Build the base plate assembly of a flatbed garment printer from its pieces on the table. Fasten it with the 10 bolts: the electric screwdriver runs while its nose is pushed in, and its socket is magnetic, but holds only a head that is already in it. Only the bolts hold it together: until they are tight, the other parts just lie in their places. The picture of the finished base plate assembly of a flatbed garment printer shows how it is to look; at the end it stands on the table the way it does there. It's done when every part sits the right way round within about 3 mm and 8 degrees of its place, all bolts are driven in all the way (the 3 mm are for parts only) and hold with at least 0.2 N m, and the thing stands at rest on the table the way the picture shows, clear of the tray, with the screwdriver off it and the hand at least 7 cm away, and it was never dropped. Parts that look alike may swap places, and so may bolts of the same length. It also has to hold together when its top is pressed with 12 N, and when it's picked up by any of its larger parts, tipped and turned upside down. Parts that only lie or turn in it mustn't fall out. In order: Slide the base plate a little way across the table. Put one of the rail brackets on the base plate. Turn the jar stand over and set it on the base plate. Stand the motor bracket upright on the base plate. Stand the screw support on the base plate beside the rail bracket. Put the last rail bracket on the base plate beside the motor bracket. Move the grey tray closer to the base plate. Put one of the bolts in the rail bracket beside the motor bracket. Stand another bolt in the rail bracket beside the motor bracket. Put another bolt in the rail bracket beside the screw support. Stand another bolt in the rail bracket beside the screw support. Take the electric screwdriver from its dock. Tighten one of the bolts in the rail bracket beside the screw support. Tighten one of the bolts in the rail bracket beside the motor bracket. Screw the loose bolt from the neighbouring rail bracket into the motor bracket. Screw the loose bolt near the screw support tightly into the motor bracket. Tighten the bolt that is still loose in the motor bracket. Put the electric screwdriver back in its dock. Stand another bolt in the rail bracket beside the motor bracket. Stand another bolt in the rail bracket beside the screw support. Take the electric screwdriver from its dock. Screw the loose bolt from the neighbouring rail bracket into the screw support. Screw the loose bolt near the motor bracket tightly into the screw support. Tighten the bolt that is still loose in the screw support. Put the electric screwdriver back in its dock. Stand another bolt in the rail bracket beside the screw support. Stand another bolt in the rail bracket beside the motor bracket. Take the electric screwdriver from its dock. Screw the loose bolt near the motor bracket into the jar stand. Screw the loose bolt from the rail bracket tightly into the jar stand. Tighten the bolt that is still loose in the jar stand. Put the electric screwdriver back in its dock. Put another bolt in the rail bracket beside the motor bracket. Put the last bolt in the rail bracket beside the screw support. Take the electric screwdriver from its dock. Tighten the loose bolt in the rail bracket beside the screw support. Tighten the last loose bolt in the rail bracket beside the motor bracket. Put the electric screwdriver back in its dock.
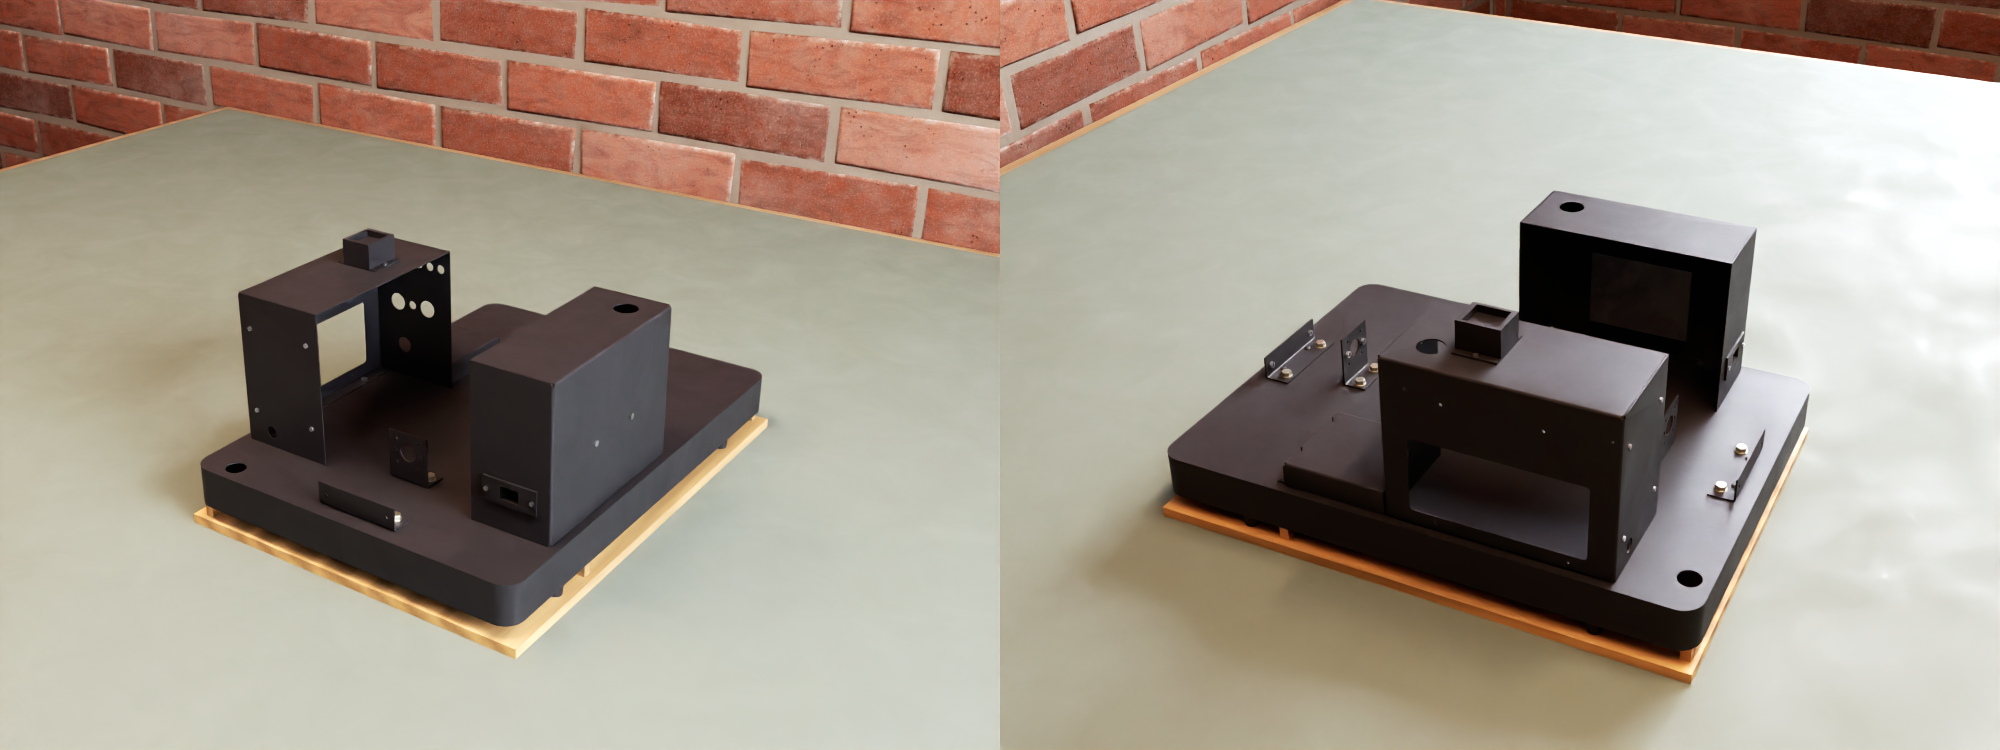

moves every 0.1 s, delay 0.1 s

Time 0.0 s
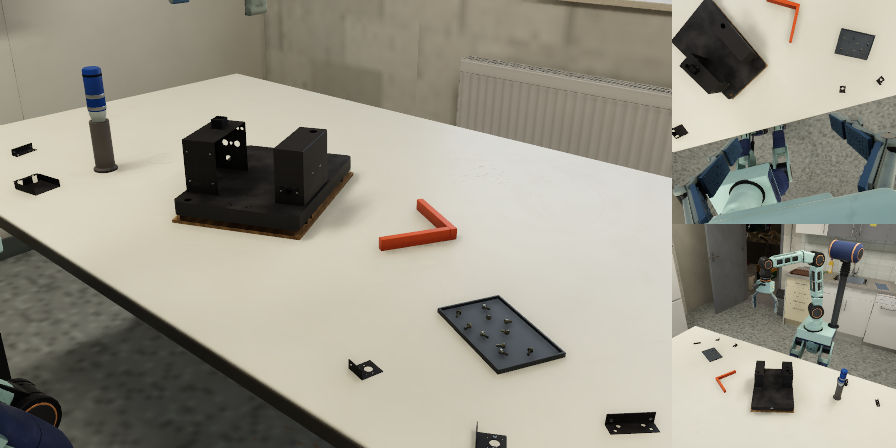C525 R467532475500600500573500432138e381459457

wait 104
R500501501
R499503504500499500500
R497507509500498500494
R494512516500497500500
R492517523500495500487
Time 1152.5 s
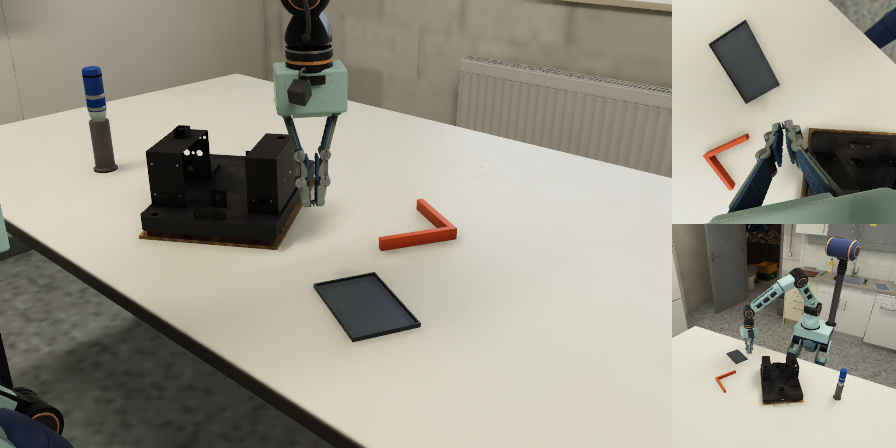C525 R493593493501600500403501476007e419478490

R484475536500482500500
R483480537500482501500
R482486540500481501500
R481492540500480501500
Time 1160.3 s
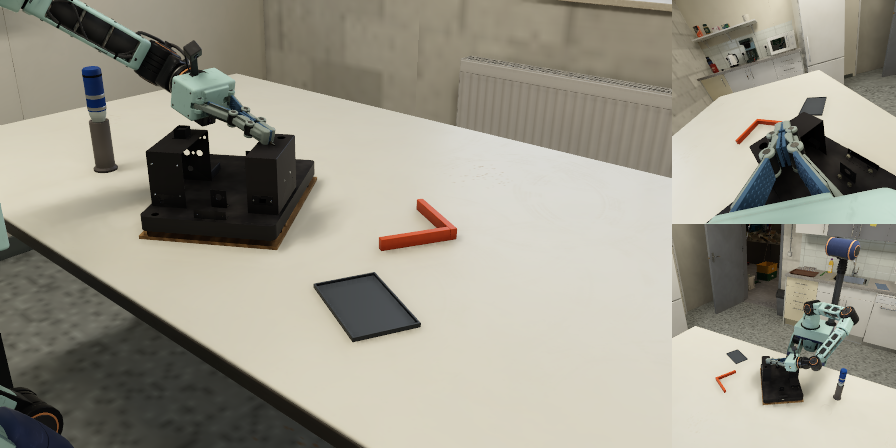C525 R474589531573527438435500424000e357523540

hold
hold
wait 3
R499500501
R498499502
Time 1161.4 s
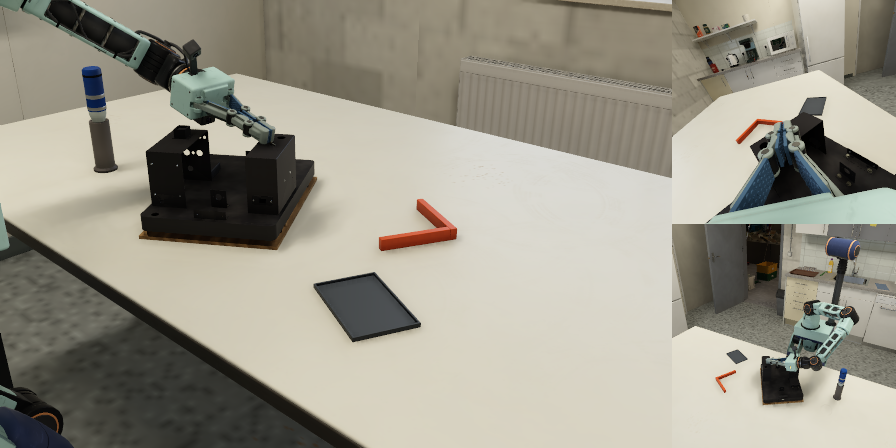C525 R473589531573527438435500424014e357523540

hold
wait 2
R501499499
R503499497
R504499497
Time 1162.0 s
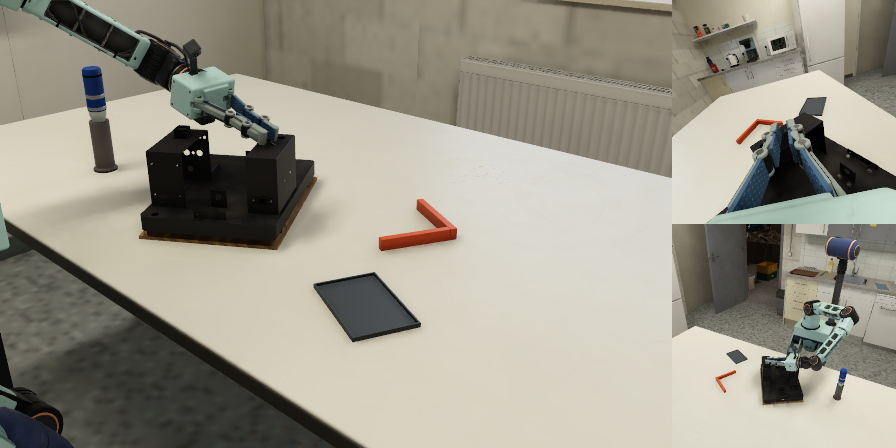C525 R474589531573527438435500424013e357523540

R503500498
R501500499
hold
hold
hold
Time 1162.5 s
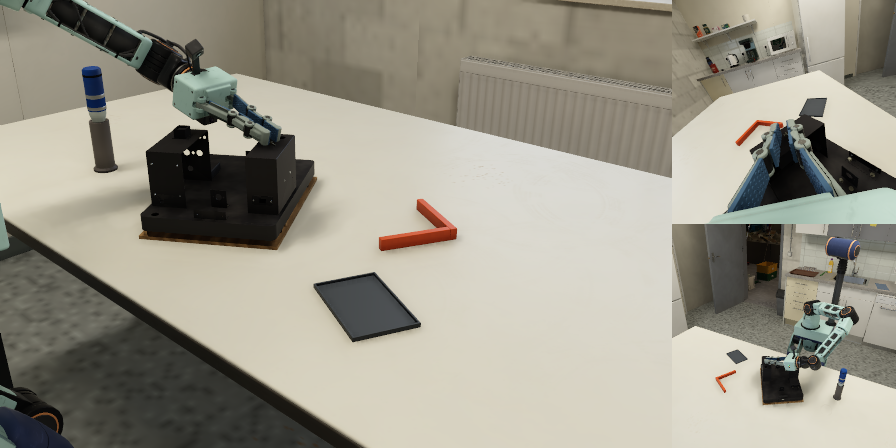C525 R475589530573527438435500424013e358523540

R500501500
R500503500
R500504500
hold
hold
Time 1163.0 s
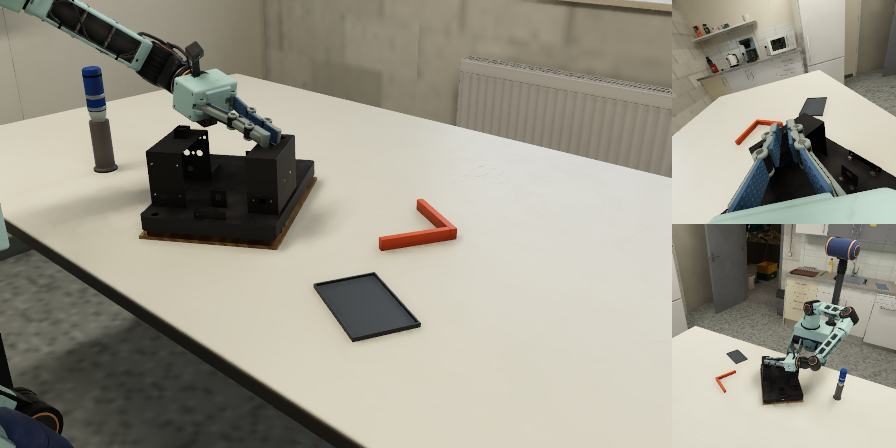C525 R475590530573527438435500424013e358523540

hold
hold
hold
R500501500500500500487
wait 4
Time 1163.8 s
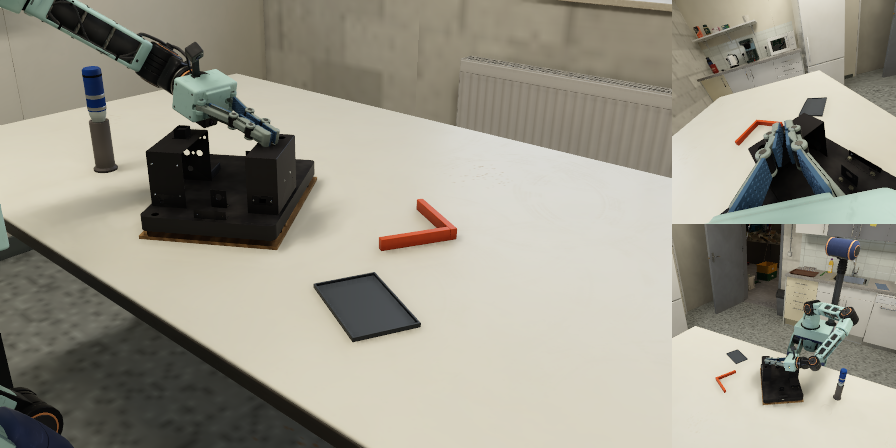C525 R475590530573526437435500424006e358524540

hold
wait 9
R500500501
R500498501
R500495502502501501500
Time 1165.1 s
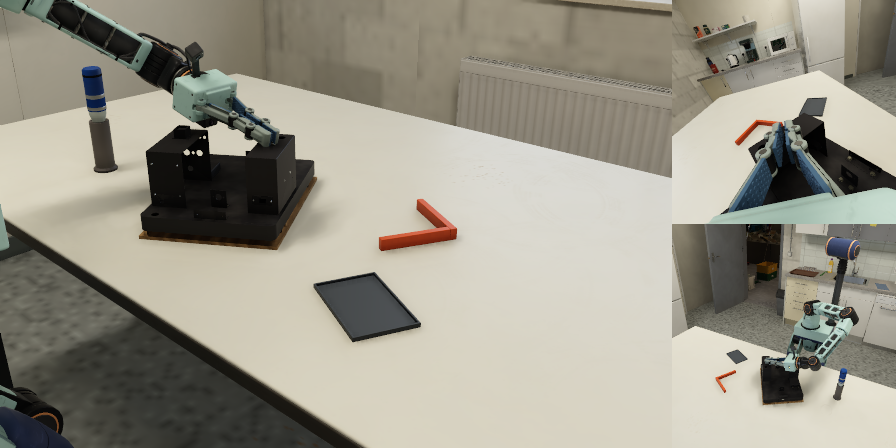C525 R475590530573527438435500424006e358523540

R500492504504504504500
R499491508506508507500
R498493512510512510500
R498494515514515512500
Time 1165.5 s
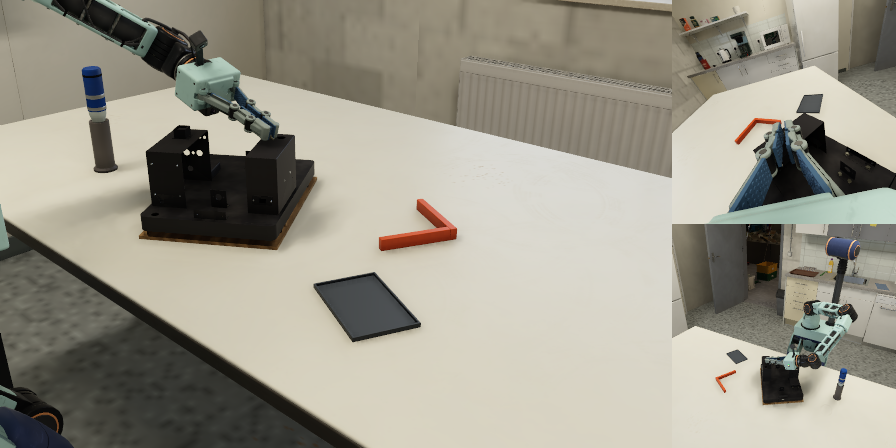C525 R474586534563539433427501431006e366515538

R498495517517517514500
R498496518519518514500
R498497517520518512500
R497498517521519511500
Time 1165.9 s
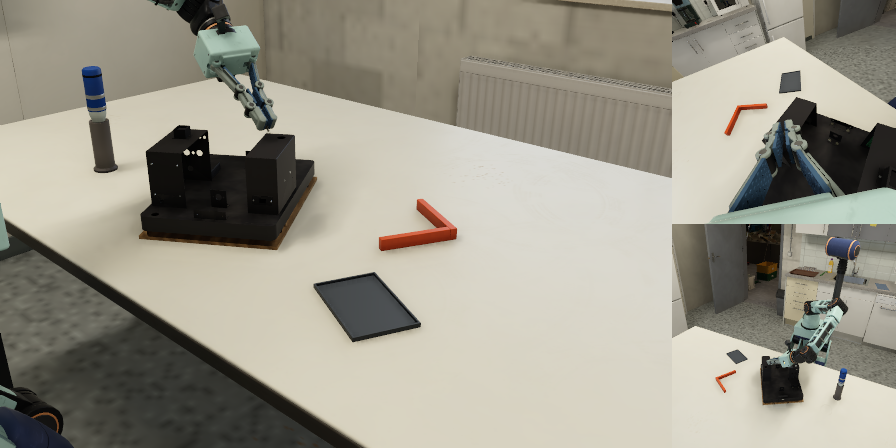C525 R473584541535567435412501453006e385507534

R497499517522519509500
R497500516522519508500
R495501516522518506500
R494502516523518504500
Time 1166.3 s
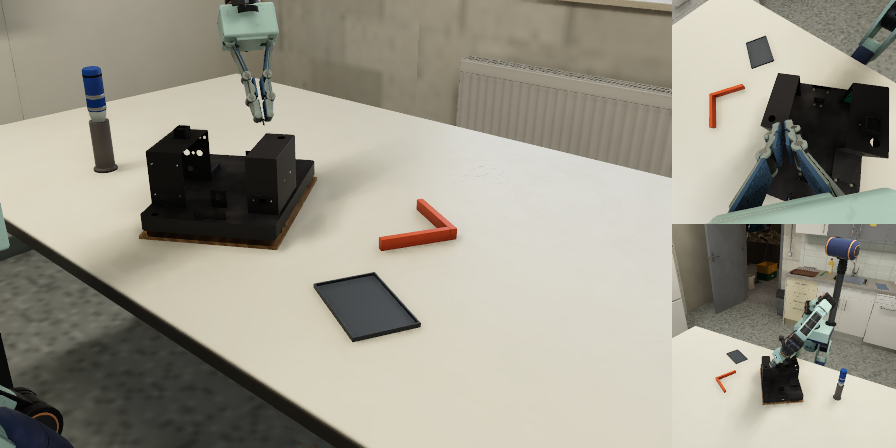C525 R471584549510588455402501480006e397501528

R494505516523518503500
R494509515523518502500
R494518514520516500500
R495525512517514499500
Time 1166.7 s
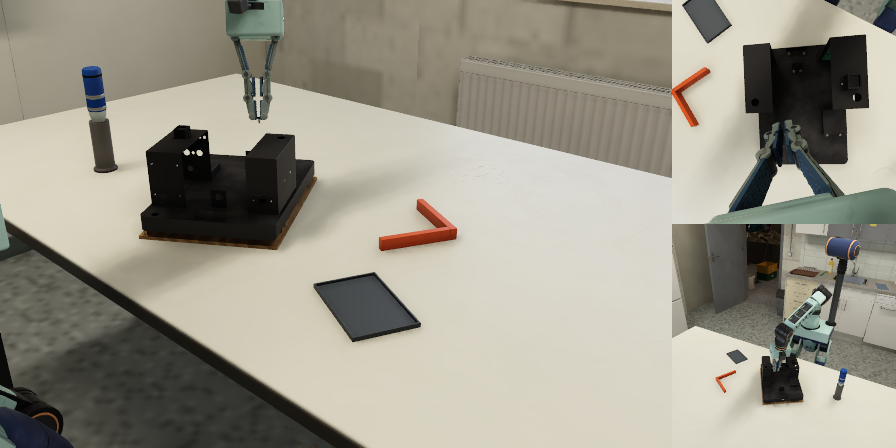C525 R469587555500598482400500504006e399492521

R497529509513510499500
R498528505509507498500
R499522503505504499500
R499514502
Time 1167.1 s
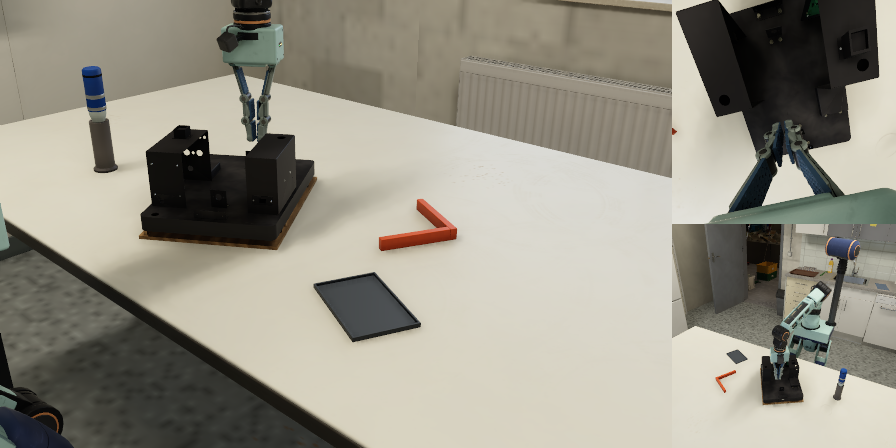C525 R468599558500600499402500518006e399491520

R500506500
R500502500500500499500
R500500500
hold
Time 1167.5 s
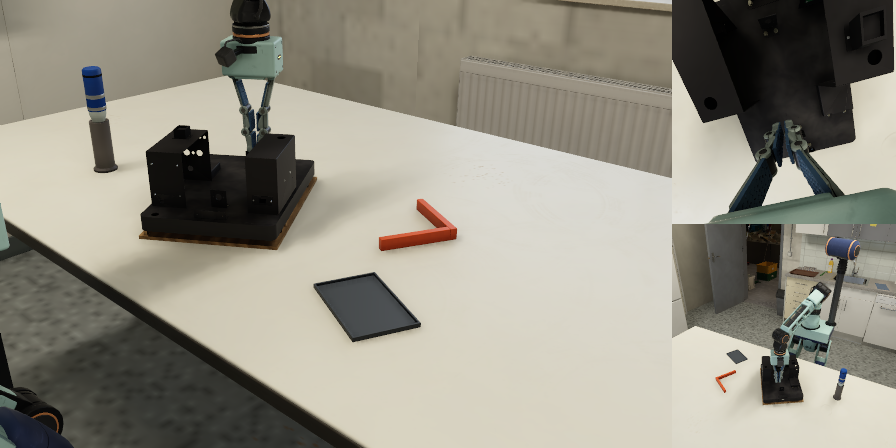C525 R468602558501600500402501518006e399491521

hold
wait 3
R500500504
R501501509
R503502517
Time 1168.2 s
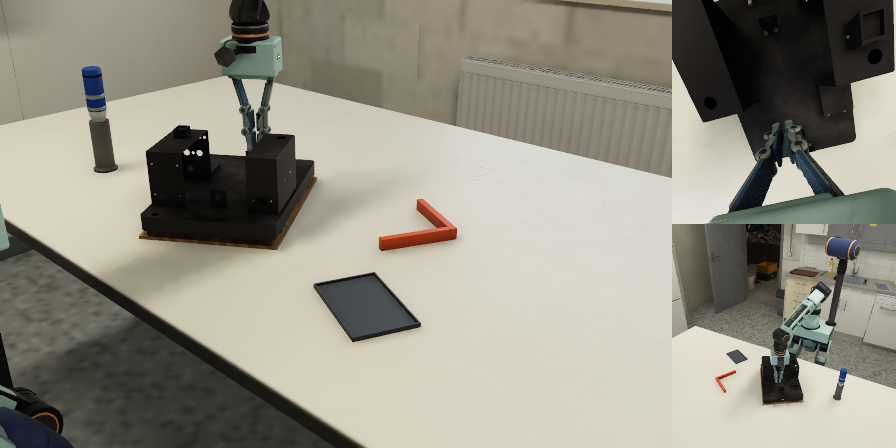C525 R468602560501600500402501518006e399492522

R505502523
R505505525
R504509522501500500500
R503512516
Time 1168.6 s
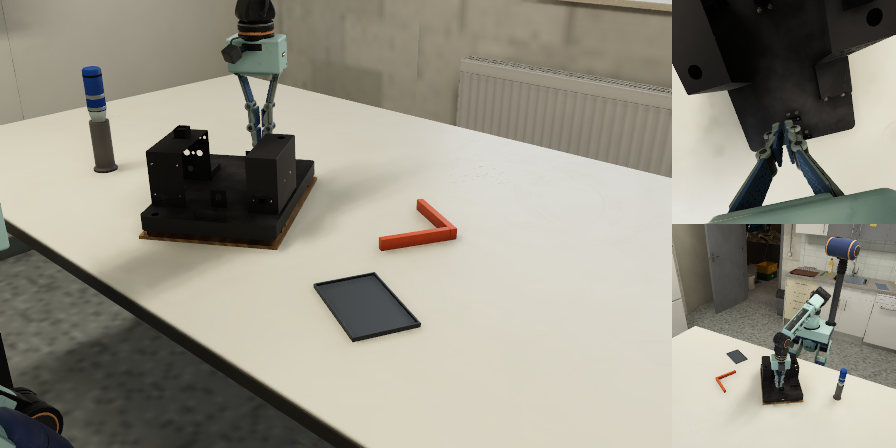C525 R470604570500600499402501518006e402500526

R502512510
R501509506
R501505502
hold
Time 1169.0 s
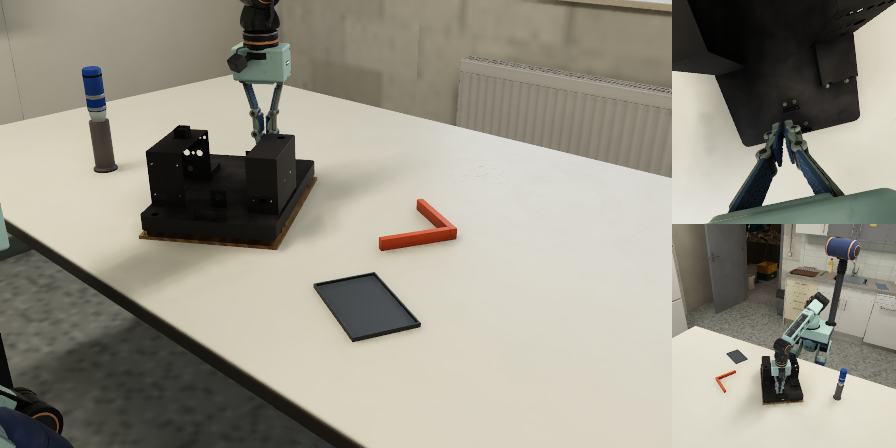C525 R470608573500600500402500518006e404504527

R500501500
hold
R500500500
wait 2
R500500500499500501500
hold
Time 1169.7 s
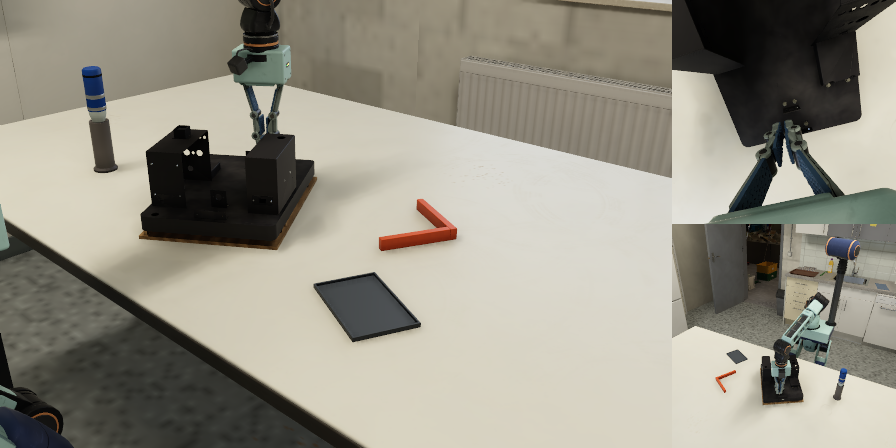C525 R471608573500600500402500518006e404504527

hold
R500500500
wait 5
R500500500501500501500
hold
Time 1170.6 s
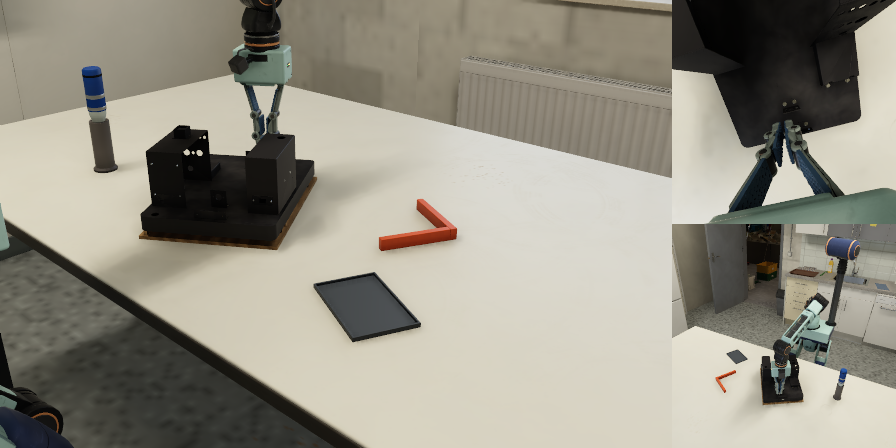C525 R470608573499600499402500518006e405504527

hold
hold
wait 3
R500502500
R500506500e500507501
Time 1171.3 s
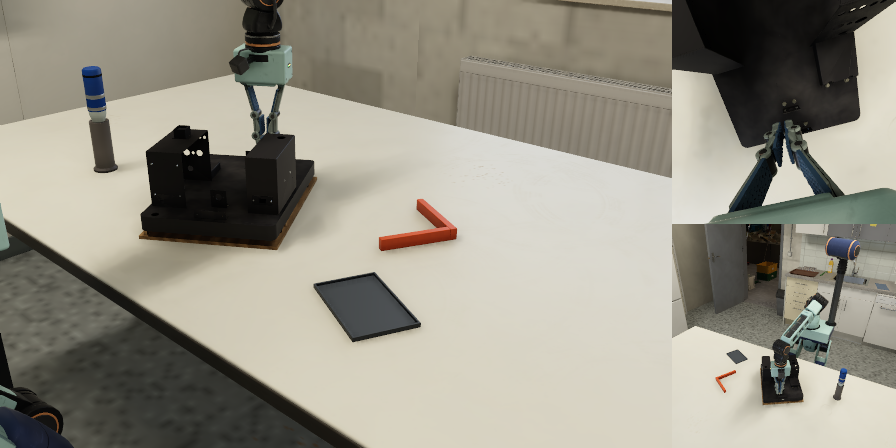C525 R470608573499600500402499518006e405504527

R500509500
R500507500
hold
R500500500
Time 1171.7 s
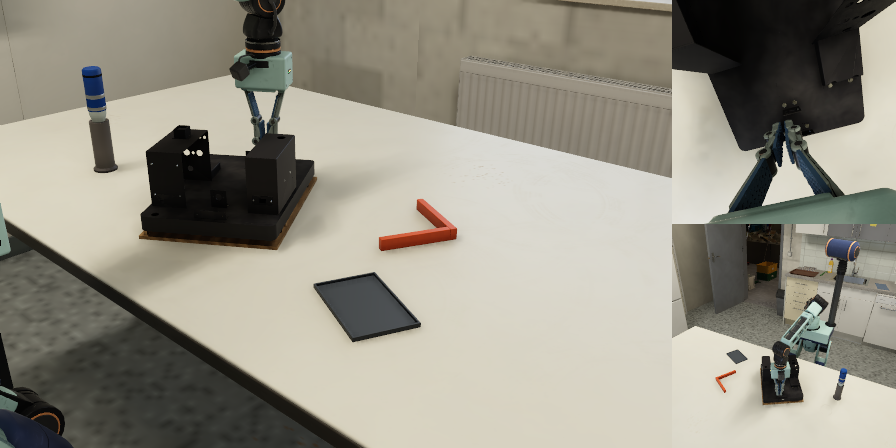C525 R471611573499600500402499518006e405507527

hold
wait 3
R500502500
R500504500
R500504500
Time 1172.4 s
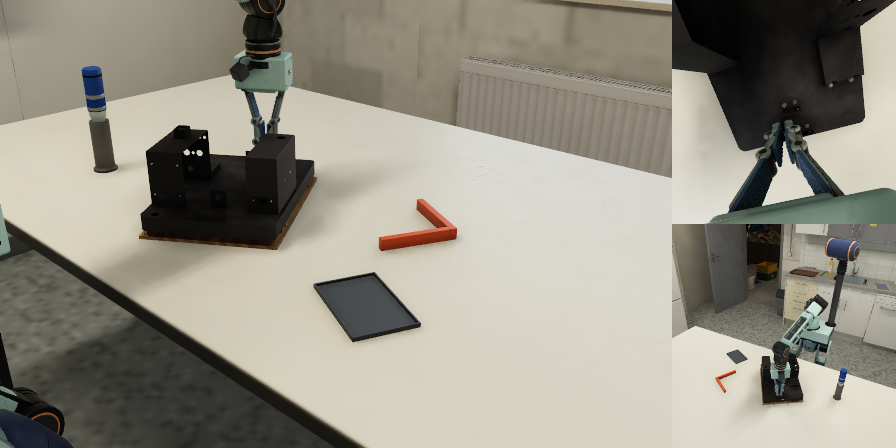C525 R470612573499600500402499518006e405507527

hold
hold
hold
hold
hold
hold
R500501499
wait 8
R500500500
R500499500
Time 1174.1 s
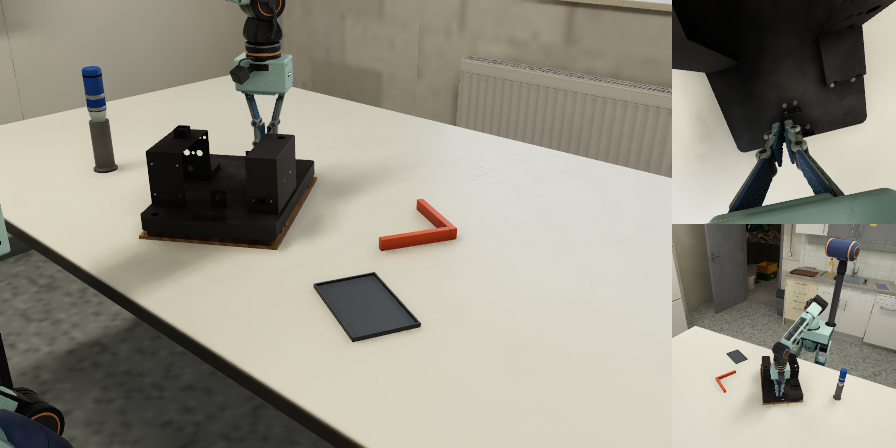C525 R471612573499600501402499518006e405507527

hold
R500500500
R500501500
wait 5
R500501500500500500507
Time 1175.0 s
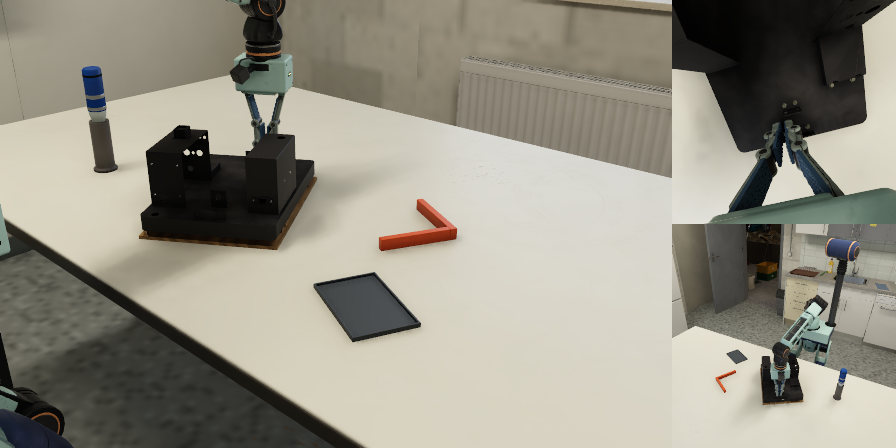C525 R471612573499600500402499518006e405507527

hold
hold
hold
R500501500500500500508
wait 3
R500501500500500500515
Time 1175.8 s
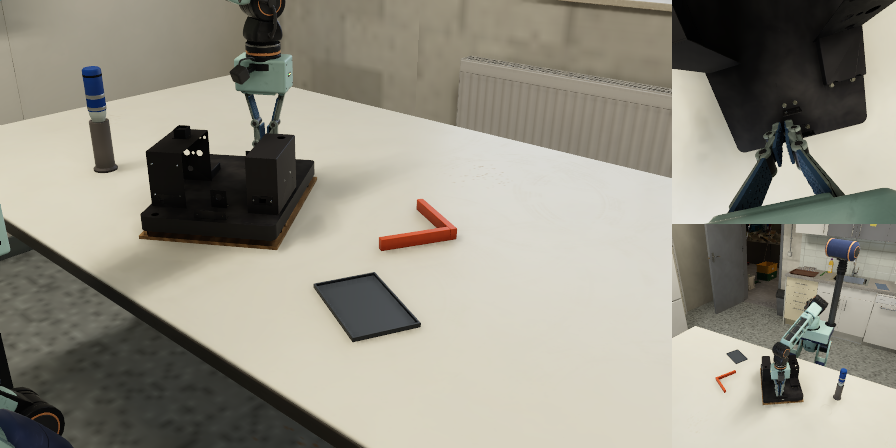C525 R471612573499600500402499518009e405507527

hold
R500501500500500500493
hold
hold
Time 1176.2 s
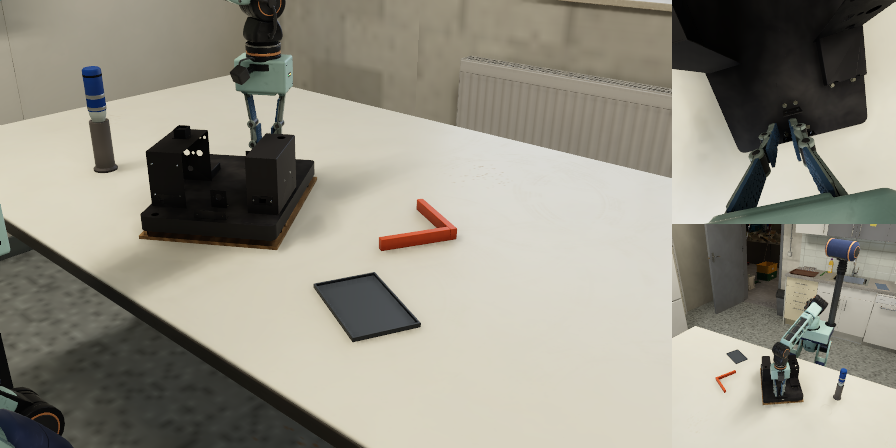C525 R470612573499600500402499518007e405507527

hold
hold
hold
hold
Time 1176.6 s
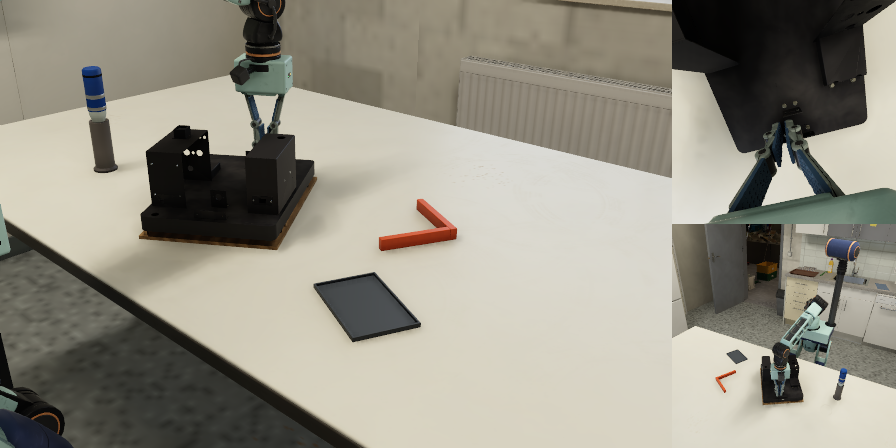C525 R470612573499600500402499518008e405507527

hold
R500500500500500500505
hold
hold
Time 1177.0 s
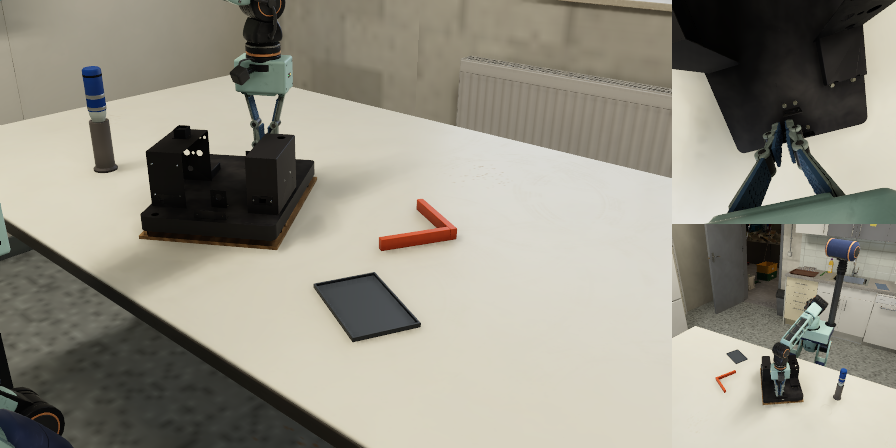C525 R470612573499600500402499518013e405507527

R500500500500500500497
hold
hold
hold
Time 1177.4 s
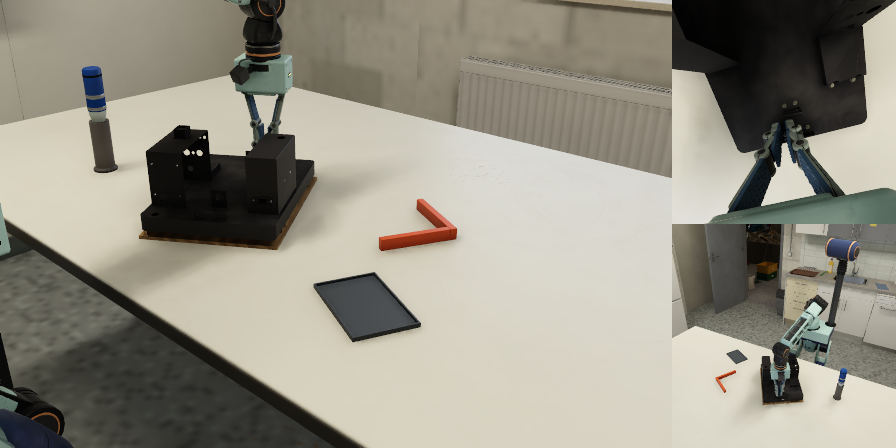C525 R470612573499600500402499518009e405507527

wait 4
R500499500
R500496500
R500493500
hold
hold
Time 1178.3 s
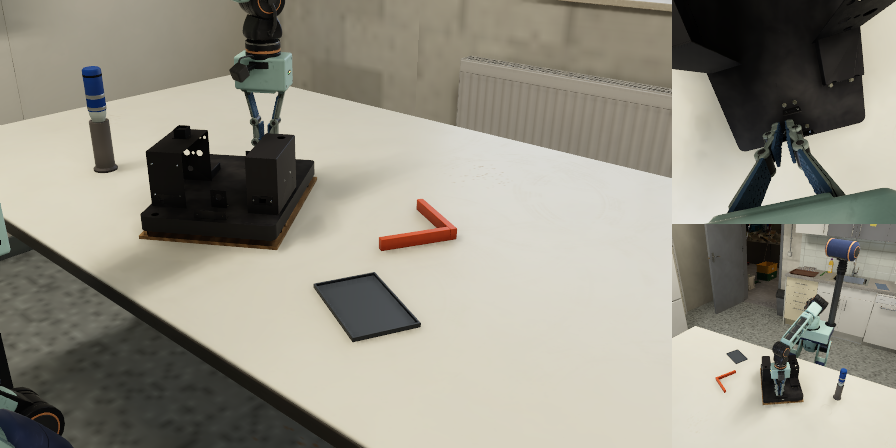C525 R470610573499600501402499518009e405506527

hold
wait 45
R500498500
R500494500499500499500
R499488501499499499500
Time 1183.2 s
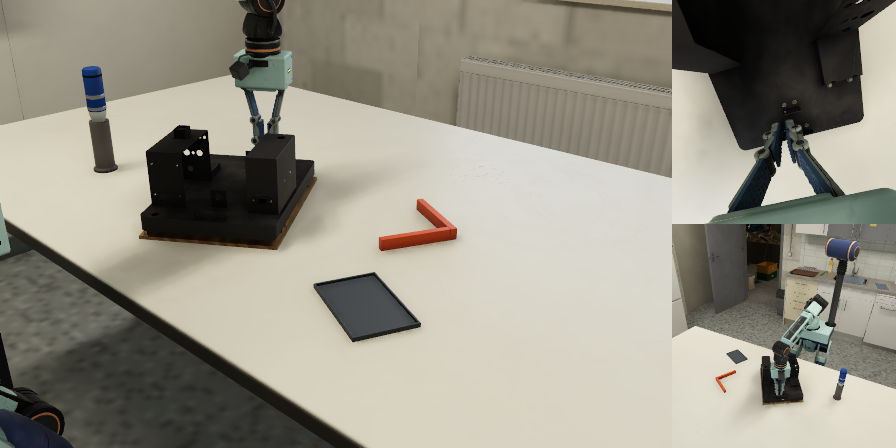C525 R470609573499600500402499518009e404506527

R496483502500497499500
R491478502500493499504
R484474503500488500500
R477474504500482500508
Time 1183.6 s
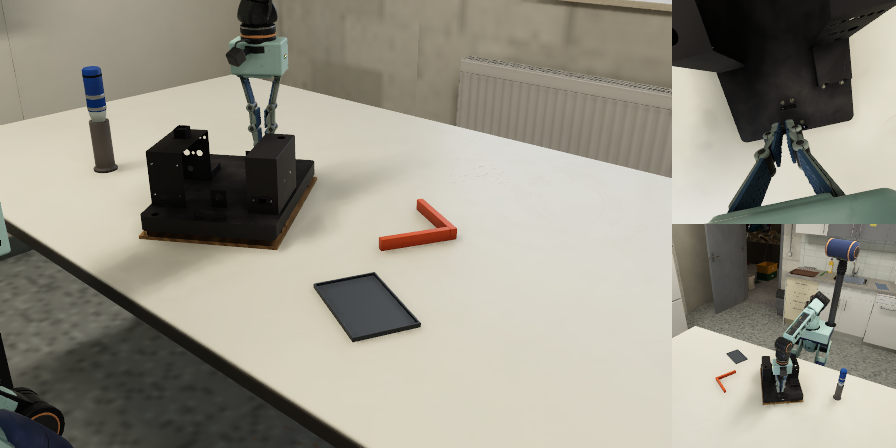C525 R468602574501600500401501510014e400499525

R469477505500476500500
R464480507499473500504
R463481508499471501500
R463480508499471501504
